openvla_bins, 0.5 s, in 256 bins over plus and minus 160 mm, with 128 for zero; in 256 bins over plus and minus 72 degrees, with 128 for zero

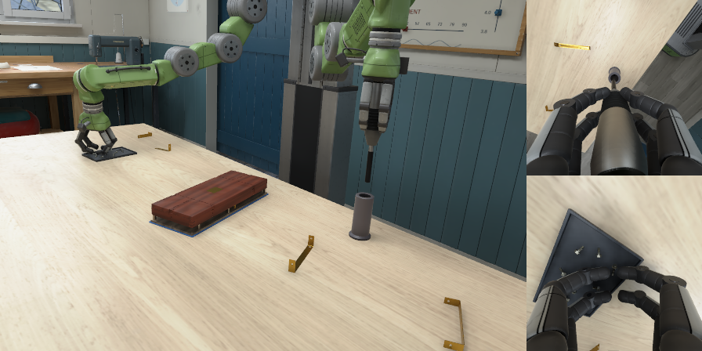R -558 -78 1459, -9 87 49, -99 -14 6, 8, tips 18 -12 131, 18 12 131, -18 12 130, -18 -12 130. L 225 -104 878, -5 95 32, 34 -29 90, 13, tips 19 15 144, 18 -13 144, -18 -13 145, -18 15 144. Base. Camera 423, 5 -95 -32

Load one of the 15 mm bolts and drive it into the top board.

128 128 128 128 128 128 0 128 131 128 128 124 128 128 125 128 128 132 128 128 128 128 128 128 128 0 128 128 128 128 128 128 128 128 128 128 128 128 128 128 128
